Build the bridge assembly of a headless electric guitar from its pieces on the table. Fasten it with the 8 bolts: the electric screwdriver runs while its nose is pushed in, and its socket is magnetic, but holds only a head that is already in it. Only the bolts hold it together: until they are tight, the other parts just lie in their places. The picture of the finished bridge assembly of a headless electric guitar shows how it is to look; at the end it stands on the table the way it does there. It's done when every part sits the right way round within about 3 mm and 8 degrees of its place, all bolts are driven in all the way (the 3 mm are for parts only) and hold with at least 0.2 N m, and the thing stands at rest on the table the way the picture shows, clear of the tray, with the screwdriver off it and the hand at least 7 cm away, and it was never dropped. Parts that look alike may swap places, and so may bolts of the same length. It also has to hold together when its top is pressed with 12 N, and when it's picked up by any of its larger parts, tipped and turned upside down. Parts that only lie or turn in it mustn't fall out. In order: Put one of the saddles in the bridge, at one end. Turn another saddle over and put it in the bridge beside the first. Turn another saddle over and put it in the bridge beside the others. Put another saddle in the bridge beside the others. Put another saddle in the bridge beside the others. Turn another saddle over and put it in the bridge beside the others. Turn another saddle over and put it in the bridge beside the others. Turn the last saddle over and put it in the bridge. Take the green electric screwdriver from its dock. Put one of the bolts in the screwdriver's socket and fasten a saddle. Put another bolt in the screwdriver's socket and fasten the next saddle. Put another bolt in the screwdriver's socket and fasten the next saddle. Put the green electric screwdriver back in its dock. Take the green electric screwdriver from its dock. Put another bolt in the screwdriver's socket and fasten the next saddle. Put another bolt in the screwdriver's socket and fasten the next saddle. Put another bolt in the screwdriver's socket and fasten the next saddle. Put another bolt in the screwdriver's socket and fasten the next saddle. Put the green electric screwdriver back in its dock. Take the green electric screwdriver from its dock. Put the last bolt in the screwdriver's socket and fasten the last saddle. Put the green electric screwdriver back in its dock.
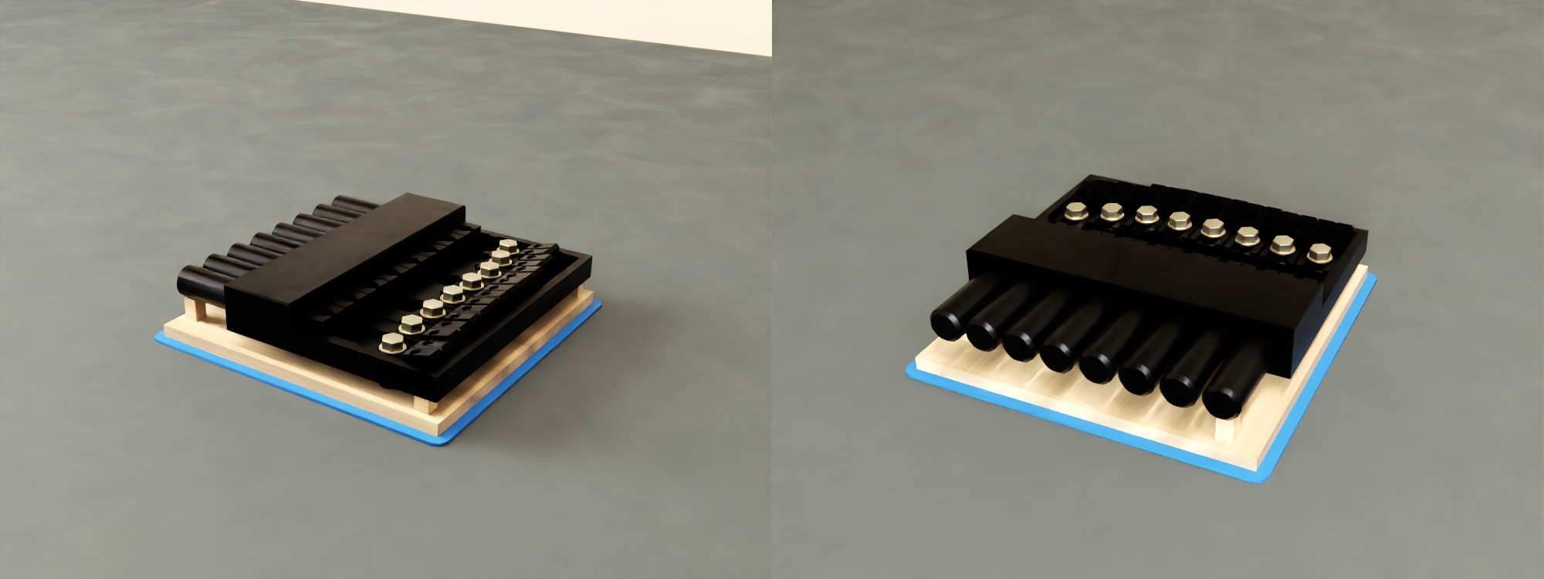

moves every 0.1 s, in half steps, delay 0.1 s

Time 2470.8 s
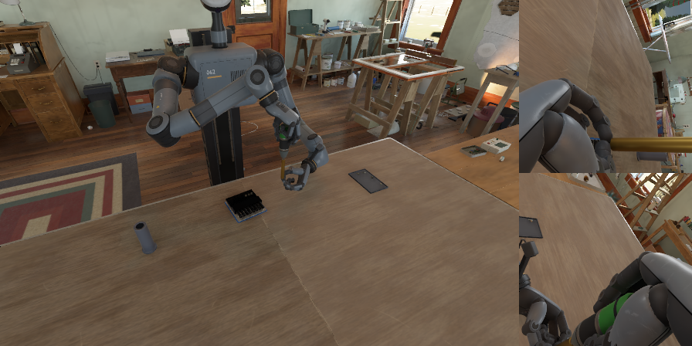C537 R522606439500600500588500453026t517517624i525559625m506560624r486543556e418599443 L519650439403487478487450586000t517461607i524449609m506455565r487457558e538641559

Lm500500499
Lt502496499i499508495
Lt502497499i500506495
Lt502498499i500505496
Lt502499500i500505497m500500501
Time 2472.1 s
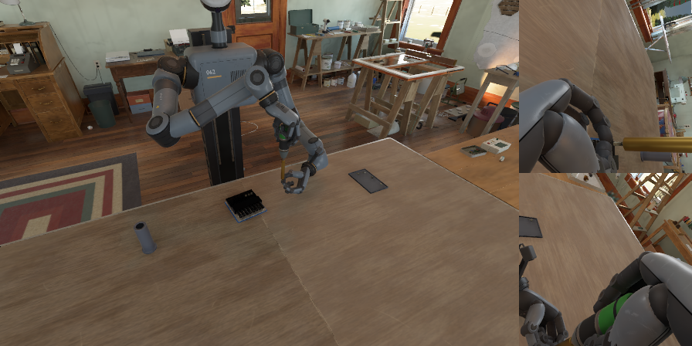C537 R522607439500600500588500453026t517517624i525559625m506560624r486543556e418599443 L519654439403487478487450586000t517461608i524451608m506456569r487459561e537642558

Lm500500501r500500501
Lt500498499
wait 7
L500500500m500500501
hold
hold
L499500502
hold
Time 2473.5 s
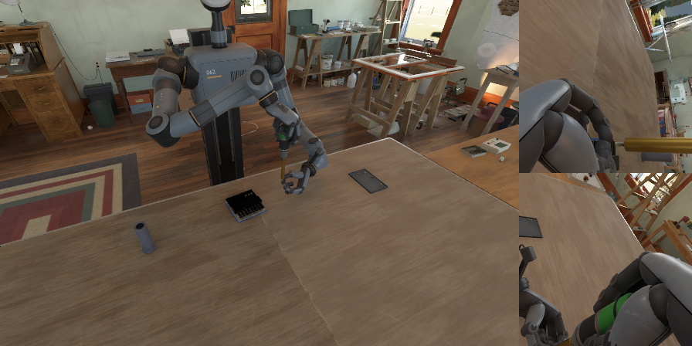C537 R522607439500600500588500453026t517517624i525559625m506560624r486543556e418599443 L519655439403487478487450586000t517461607i524450609m506456571r487459562e537642558

hold
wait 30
Ri500488496
hold
hold
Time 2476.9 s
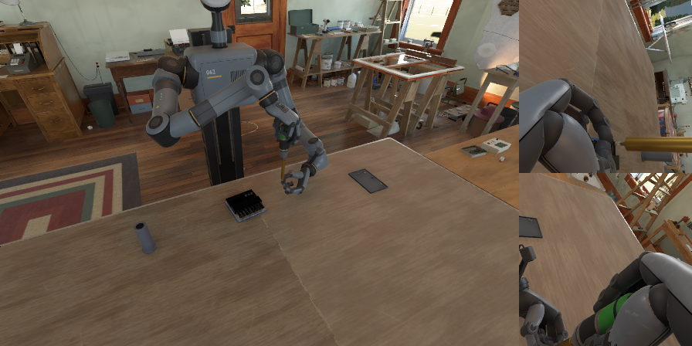C537 R522607439500600500588500453026t517517624i525559625m506561624r486543556e418599443 L519655439403487478487450586000t517461607i524450609m506456571r487459562e537642559

hold
hold
hold
hold
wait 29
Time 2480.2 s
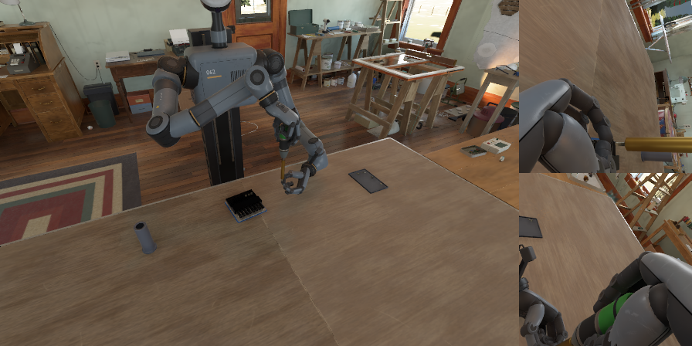C537 R522607439500600500588500453026t517517624i525559625m506561624r486543556e418599443 L519655439403487478487450586000t517461607i524450609m506456571r487459562e537642559

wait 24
Rt502530492
hold
hold
hold
hold
hold
